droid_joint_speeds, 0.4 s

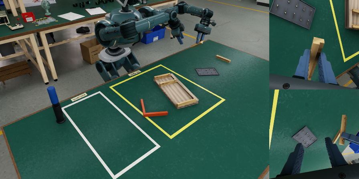R joints 112 15 -90 96 -77 62 -120, 438 104 995, 21 49 -85, -44 82 36, 44. L joints 108 68 -101 94 -57 75 -12, 483 287 928, 12 -53 -84, -61 -71 36, 18. Torso joints 257. Base. Camera 1057 -1053 1535, -54 59 -60, 75 67 -1

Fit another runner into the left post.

[0.00, 0.00, 0.00, -0.01, 0.01, 0.01, 0.00, 0.60, -0.18, -0.05, 0.13, 0.33, 0.46, -0.77, 0.52, 0.99, -0.003, 0.000, 0.000, 0.000]
